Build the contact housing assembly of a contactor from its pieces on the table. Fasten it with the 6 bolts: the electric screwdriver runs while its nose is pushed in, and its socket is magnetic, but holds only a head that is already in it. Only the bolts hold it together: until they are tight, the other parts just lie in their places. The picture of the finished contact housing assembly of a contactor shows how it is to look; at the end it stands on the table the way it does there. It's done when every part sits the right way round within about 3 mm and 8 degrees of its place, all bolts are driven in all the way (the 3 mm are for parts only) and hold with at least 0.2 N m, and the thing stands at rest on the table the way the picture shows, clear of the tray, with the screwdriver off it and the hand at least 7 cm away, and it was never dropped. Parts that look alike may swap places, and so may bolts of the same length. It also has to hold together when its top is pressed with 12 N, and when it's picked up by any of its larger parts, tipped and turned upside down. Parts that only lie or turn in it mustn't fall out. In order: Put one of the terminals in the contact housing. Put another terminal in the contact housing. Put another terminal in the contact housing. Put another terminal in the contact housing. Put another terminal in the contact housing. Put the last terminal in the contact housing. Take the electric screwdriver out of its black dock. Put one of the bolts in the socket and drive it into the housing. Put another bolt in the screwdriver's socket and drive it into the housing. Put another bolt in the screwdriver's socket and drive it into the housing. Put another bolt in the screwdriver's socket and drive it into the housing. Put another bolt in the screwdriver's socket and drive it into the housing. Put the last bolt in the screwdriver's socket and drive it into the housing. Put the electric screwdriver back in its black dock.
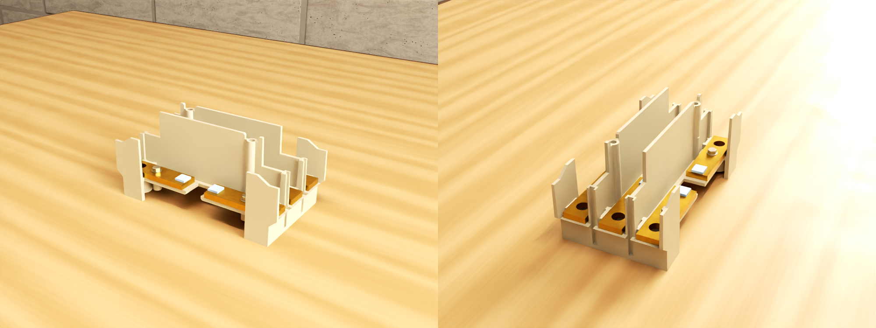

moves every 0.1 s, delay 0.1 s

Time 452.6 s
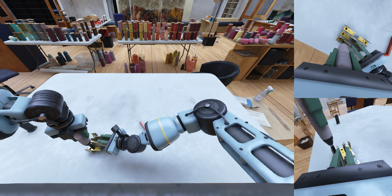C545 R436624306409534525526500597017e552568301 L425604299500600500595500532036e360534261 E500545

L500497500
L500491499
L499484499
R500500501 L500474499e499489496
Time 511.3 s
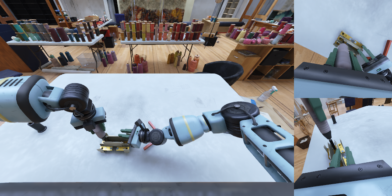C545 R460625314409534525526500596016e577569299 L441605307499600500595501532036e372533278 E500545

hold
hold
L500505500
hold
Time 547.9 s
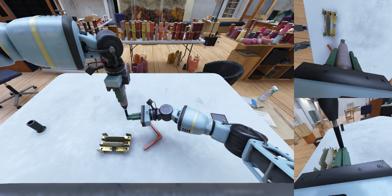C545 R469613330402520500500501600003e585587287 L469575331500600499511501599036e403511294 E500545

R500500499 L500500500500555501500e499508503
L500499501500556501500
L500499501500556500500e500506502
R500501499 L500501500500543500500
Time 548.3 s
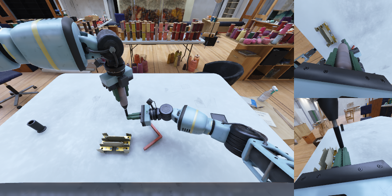C545 R469613331402520500500500600003e585587287 L470575332500600500575500566036e402515295 E500545

L500499500501521500500
hold
hold
hold
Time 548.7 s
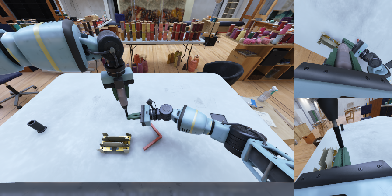C545 R469614331402520500500500600003e585587287 L470575332500600500595500532036e402517296 E500545

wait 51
R500499500500500500515
R500499499500500500513
hold
hold
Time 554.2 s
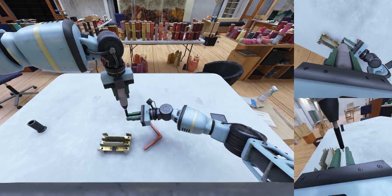C545 R469613331402520500500500600015e585587287 L470575332500600500595500532036e402517296 E500545

R500501500
hold
R501500500
R505500500
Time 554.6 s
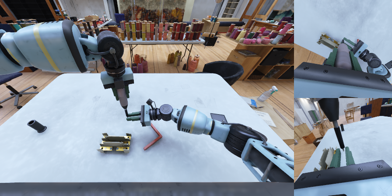C545 R469614331402520500500500600016e585587287 L470575332500600500595500532036e402517296 E500545

R510501500
R515503498500501500500 L494500497
R516504495500502499500 L487501492
R506506488500505497500 L476504485
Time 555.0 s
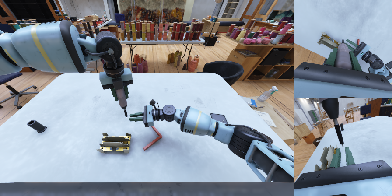C545 R474615331402520501501500600016e588587286 L468576331500600500595500532036e400517295 E500545

R492507481499508495500 L468506480
R483507478499509495500 L466506478
R479506479500509495500 L469505479499500500500
R477507479499509495500 L472506480e474503480
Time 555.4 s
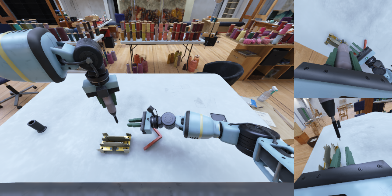C545 R471618323404527512513501599016e592583287 L455579323500600501595500532036e388519289 E500545

R478508480499509496500e470458532 L472511482
R479510482500508496500 L473517484e476508481
R489520485499505495500 L478529487
R493505497501503498500 L489520496
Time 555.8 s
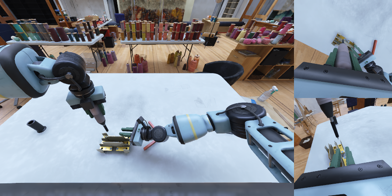C545 R461622314408533523524501597016e581569298 L443585315500600500595500532036e377523280 E500545

R499512496 L496528497
R500507499 L498526499
R500503500 L499519500
L499514500
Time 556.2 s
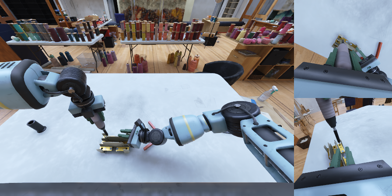C545 R460625313409534524526501597016e577568299 L441597314500600500595500532036e373528279 E500545

L500508500
R499502500 L500503500
hold
hold
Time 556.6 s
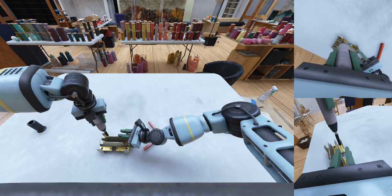C545 R460625313409534524526501597016e577569299 L441600314500600500595500532036e374530279 E500545

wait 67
L500500500
L500502500
L500502500
L500502500
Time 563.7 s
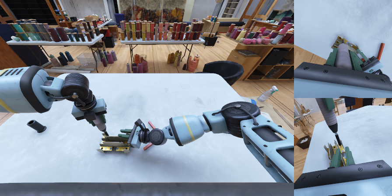C545 R460625313409534524526501597016e577569299 L441601314500600500595500532036e374530279 E500545

L500501499
L499501499
hold
L500500500
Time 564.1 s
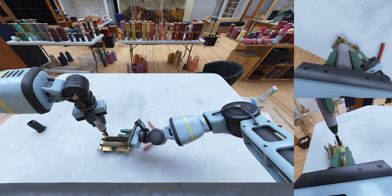C545 R460625313409534524526501597016e577569299 L441602314500600500595500532036e374531279 E500545

L500499500
hold
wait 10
L500501500
L500504500e502498501
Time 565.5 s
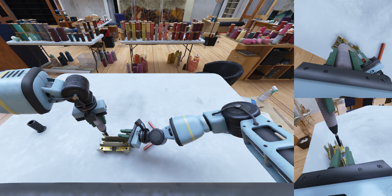C545 R460625313409534524526501597016e577569299 L441602314500600500595500532036e373531279 E500545

L500506500
L499506501
L499506500
L499505500
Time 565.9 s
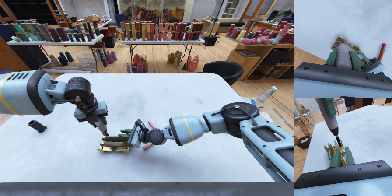C545 R460626314409534524526501596016e577569299 L441605315500600500595500532036e374532280 E500545

L499505500
hold
hold
hold
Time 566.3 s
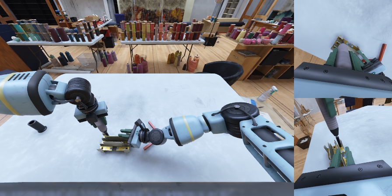C545 R460626314409534525526501596016e577569299 L441605315500600500595500532036e374532280 E500545

L500504500
hold
hold
L499505500
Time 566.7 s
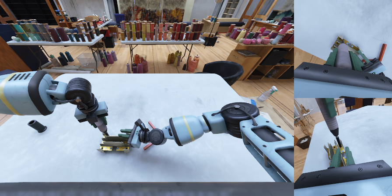C545 R460625314409534525526501596016e577569299 L441605315500600500595500532036e374532281 E500545

hold
hold
hold
hold
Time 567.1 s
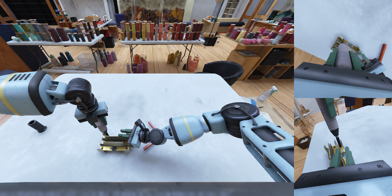C545 R460625314409534525526501596016e577569299 L441605315500600500595500532036e374532281 E500545

hold
hold
L500504500
L499505500
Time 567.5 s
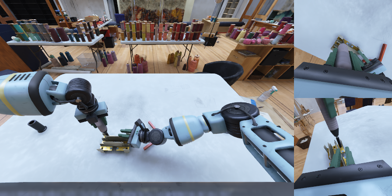C545 R460625314409534525526501596016e577569299 L441605315500600500595500532036e374532281 E500545

hold
hold
hold
hold
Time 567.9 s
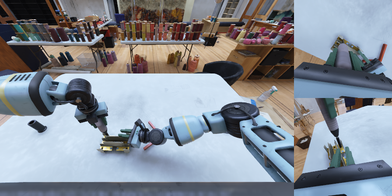C545 R460625314409534525526501596016e577569299 L441606315500600500595500532036e374532280 E500545

L499505500
hold
hold
L500504500
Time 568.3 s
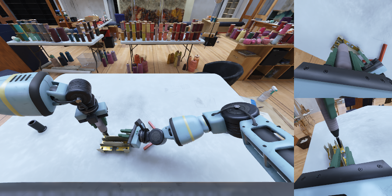C545 R460625314409534525526501596016e577569299 L440606315500600500595500532036e374533281 E500545

hold
hold
hold
hold
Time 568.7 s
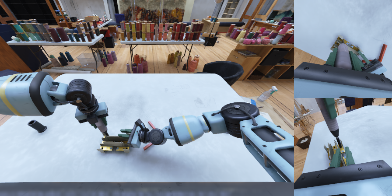C545 R460625314409534525526501596016e577569299 L441606315500600500595500532036e374533281 E500545

hold
hold
hold
hold
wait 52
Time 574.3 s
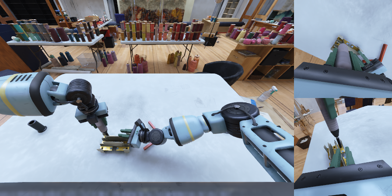C545 R460625314409534525526501596016e577569299 L441606315500600500595500532036e374533281 E500545

hold
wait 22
L499503500
L499502500
L499500500
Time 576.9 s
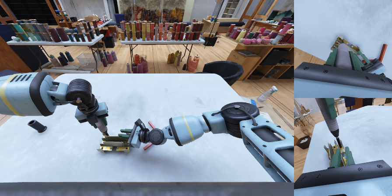C545 R460625314409534525526501596016e577569299 L441606315500600500595500532036e374533281 E500545

L499496501
L499490501
L499481500
R500499499 L500471500
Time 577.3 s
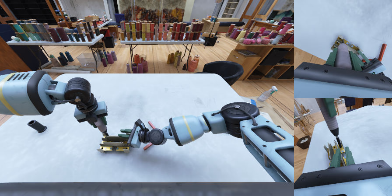C545 R460625314409534524526501596016e577569299 L440605315500600500595500532036e374532280 E500545

R500496499 L501466499
R504490500501499498500 L504465501e503482499
R509485501502499497503 L509466505
R522486504505497494503 L519472510
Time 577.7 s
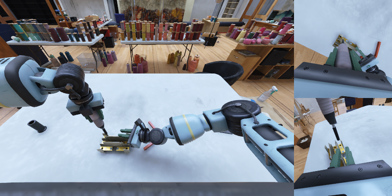C545 R461623313409535524526500597016e578566300 L441590314500600500595500532036e374526278 E500545

R536491508508495490493 L529478516
R547497510510494487500 L537484522
R551501510511493485500 L541487524e539489527
R551504510511491484500 L540489523
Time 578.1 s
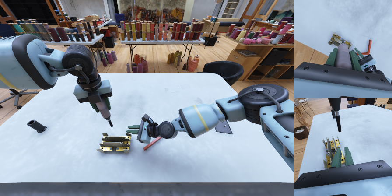C545 R475619316413544523519486597012e585550301 L452580321500600500595500532036e384520286 E500545

R550507511511490484500 L537490520
R552508511510490484500 L528491516
R553509509510489484500 L518493511
R553509509510488485500 L508495505
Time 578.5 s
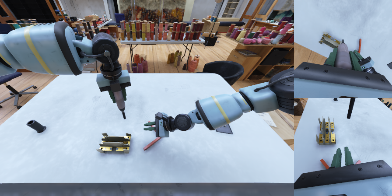C545 R497621320423560520500468595012e595535298 L468576329500600500595501532036e399517295 E500545

R554510510509488485500
R553510511508488484500
R551508512508487484500 L500499500
R551507511508486485500e524500483
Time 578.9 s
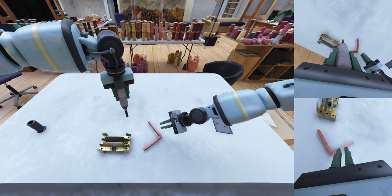C545 R520625324435574517475458587012e604528291 L470575331500600500595500532036e401517295 E500545

R553507510507486486500e531510478
R555508510506486486500e531518477
R556509511505485485500e527522477 L500499500
R556508512505485485500e523522478
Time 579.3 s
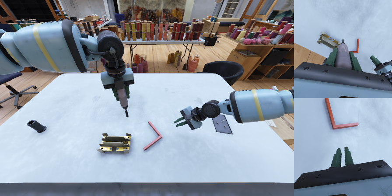C545 R543628329449585513449457574012e617532283 L470575331500600500595500532036e402517296 E500545

R557505512505484486500e519519480
R556509507503484486500e515520484
R555505509503484486500
R554507508502484486500
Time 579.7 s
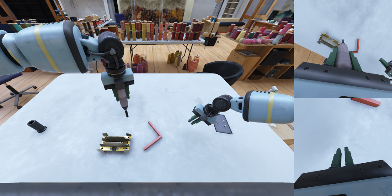C545 R568631334465593509424466556012e625541274 L470576331500600500595500532036e402517296 E500545

R552508509501483487500
R553507510500483487500
R553505511500483487500
R552506509499484488500e496500505
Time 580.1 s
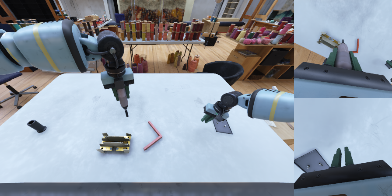C545 R591634338482598504408482534012e627543272 L470575331500600500595500532036e402517296 E500545

R550509508499485489500
R542512507499488492500
R530516505499493495500
R518514504500497497500
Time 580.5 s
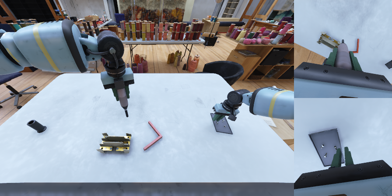C545 R612638341497600501401497513012e625545274 L470575331500600500595500532036e402517296 E500545

R509510503
R504505502
hold
hold
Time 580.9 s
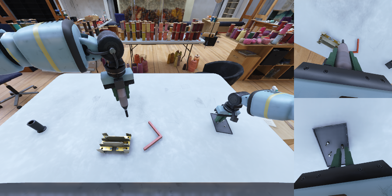C545 R618642343499600500401499511012e623548276 L470575331500600500595500532036e402517296 E500545

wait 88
R500501500
R500503500
R499505500499500499500
R499505500
